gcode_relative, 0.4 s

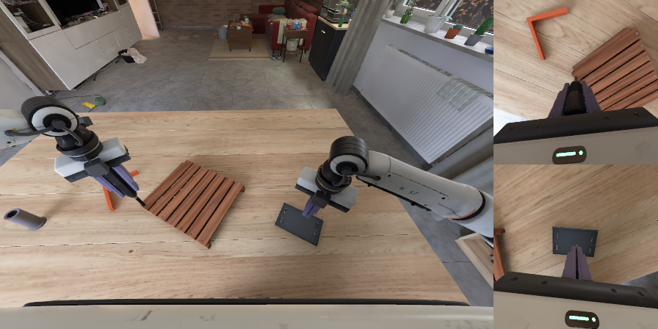R 362 -192 94, 0 1 -100, -53 -85 -1, 2. L 414 365 146, 0 0 -100, 57 -82 0, 29. Base. Head 0 50. Camera 147 -1 583, 64 0 -77, 0 -100 0

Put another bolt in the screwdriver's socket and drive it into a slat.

T1 G91 G1 X7.8 Y82.8 Z23.3 A13.4 B-5.3 C26.3 S0.3
T2 G91 G1 X0.0 Y0.2 Z-3.8 A0.0 B0.0 C0.0 S0.0
